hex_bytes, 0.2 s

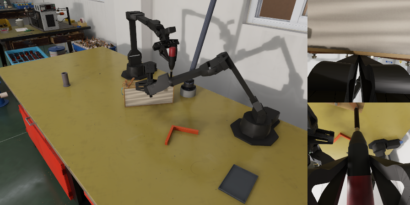R 102 393 1136, 37 66 -65, 87 0 49, 35. L -22 529 1117, -8 31 95, -100 1 -9, 0. Camera 664, 0 50 86, 100 -1 0

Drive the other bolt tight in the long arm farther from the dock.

7FA7F97FE8087F57F89D1800800800800800800FFF
